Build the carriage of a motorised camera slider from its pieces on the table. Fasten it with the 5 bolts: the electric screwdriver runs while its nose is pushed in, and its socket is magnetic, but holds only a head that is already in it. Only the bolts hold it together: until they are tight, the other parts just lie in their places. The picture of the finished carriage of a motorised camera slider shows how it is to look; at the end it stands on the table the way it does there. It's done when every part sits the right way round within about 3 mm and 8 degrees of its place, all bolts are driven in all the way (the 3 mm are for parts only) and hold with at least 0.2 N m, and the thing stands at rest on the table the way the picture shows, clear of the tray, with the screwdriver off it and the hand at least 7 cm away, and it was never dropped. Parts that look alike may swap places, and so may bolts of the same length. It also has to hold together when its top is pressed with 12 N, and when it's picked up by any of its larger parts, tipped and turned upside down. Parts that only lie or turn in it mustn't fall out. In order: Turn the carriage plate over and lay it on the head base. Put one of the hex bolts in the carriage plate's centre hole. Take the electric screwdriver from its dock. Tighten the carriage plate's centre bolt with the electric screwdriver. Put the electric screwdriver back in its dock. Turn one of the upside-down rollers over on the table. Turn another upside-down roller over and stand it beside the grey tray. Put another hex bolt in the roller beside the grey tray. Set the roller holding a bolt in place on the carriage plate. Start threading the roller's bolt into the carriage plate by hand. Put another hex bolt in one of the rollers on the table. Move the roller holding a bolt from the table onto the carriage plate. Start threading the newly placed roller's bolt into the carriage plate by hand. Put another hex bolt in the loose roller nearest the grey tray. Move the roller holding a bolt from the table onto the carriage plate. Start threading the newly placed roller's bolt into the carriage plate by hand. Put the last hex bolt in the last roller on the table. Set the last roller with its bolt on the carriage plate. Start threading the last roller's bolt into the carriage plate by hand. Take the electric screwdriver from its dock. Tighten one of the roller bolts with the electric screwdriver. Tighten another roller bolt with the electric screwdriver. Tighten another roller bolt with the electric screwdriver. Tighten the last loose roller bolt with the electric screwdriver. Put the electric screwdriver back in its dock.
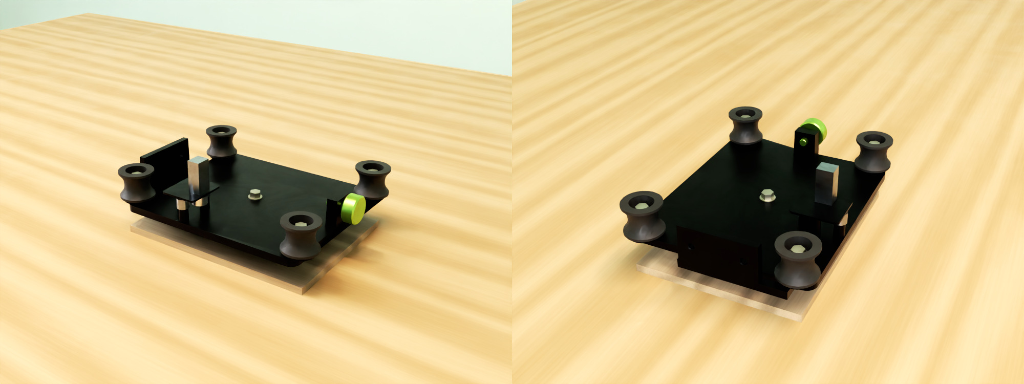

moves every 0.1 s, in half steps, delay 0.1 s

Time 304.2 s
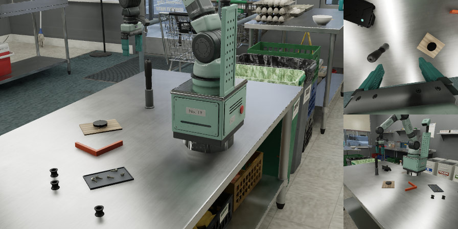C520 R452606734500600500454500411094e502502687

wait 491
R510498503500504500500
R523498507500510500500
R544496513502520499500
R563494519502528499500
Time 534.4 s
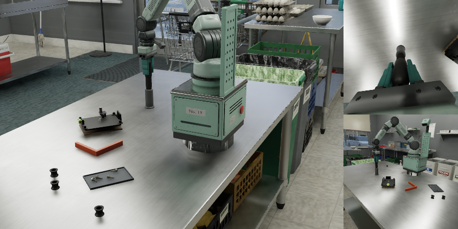C520 R467635756500600500457500410035e509518716

R500442500
R501420502
R501402502
R497394497500502500500e529462461
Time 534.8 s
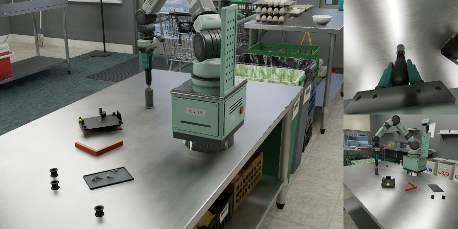C520 R468622756500600500457500410035e513511710

R484406478500508500500
R470430462500516500500
R449462439500526500500
R439486425500532500500
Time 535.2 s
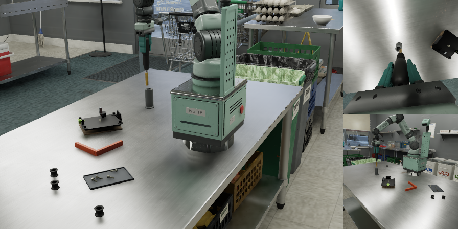C520 R463605751500600500450500414035e514505702

R434498415500534500500
R432498415500534500500
R433500417500534500500
R433500417499536502500
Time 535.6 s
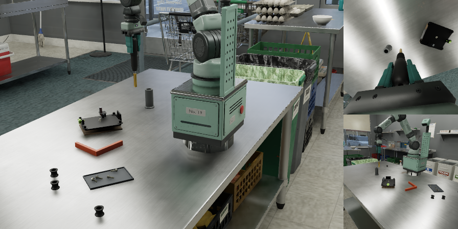C520 R450605734501600501430501428035e506504694

R435500416499536502500
R432502413498536499500
R432510415498534499500
R430520419500534500500
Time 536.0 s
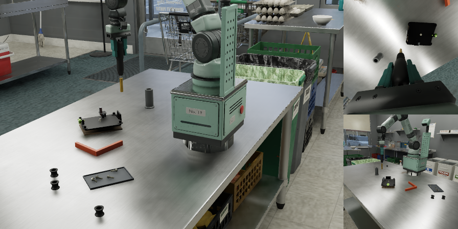C520 R436606717501600500414501448035e498504688

R437534425500532500500
R441546424500530500500
R449550434499526502500e450528487
R456548445499522502500
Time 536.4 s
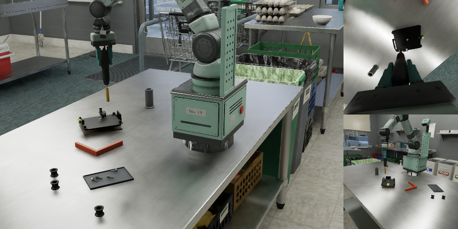C520 R423613701501600500405501468035e487509684

R470542462500516500500
R485530479500508500500
R495516494
hold
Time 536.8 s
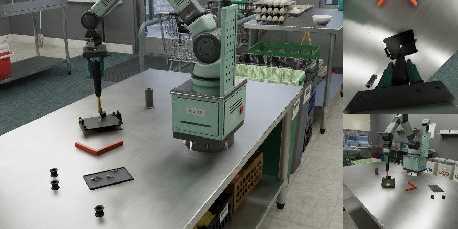C520 R418622695500600500403500477035e481513683

hold
hold
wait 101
R501498498
R502502494
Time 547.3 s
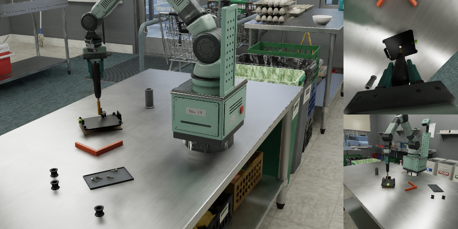C520 R418622695500600500403500477035e481513683

R502504492
R502506492
R502508492
R502508492
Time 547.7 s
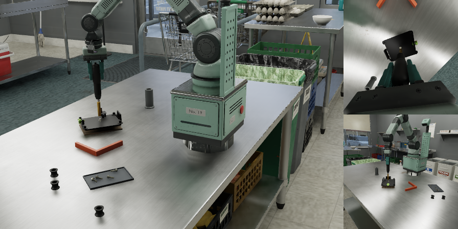C520 R418624693500600500403500477035e480513682

R502508494
R499508496
R499508498
R501506498
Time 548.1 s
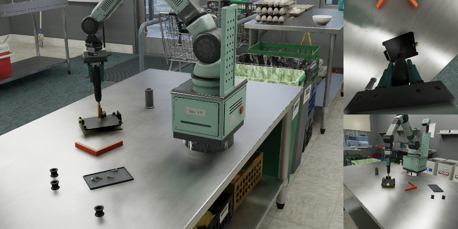C520 R418626692500600500403500477035e479514682

R500504500500504500500
R500504500500516500500
R500506500500534500500
R501506498502568501500
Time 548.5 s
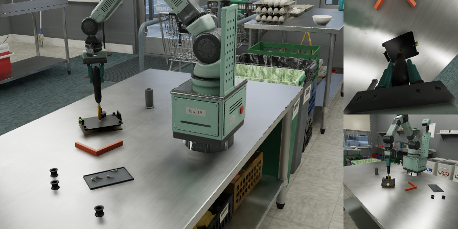C520 R418626692501600500401501489035e478514681

R501504498502598501500
R500504500502612501500
R502504501500616500500e490500472
R502502501500618500500
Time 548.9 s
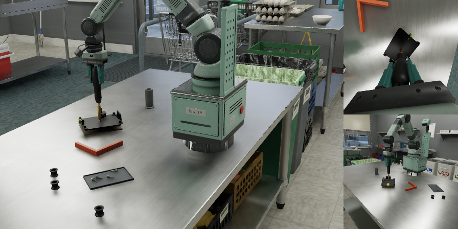C520 R418627692500600500418500558035e476514675

R502500501500610500500
R501500498501572498500
R502502499
R502504499
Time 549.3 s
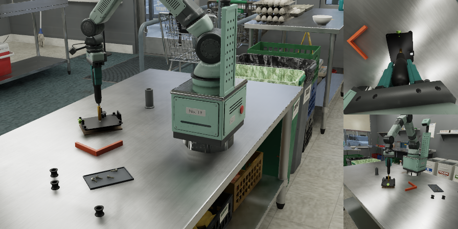C520 R418627692500600501459499591035e475514670

R502506501
hold
R502508501
R502510501
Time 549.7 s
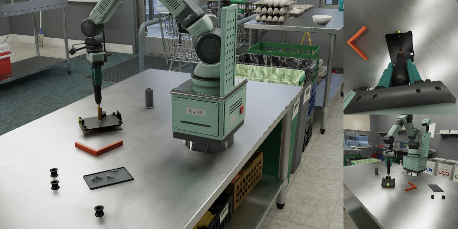C520 R418627692500600500458500591035e475514670

R502510501
hold
R502508499500500500500
hold
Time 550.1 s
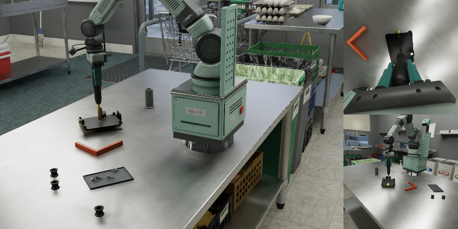C520 R418628692500600500459500591035e475514670

hold
hold
hold
hold
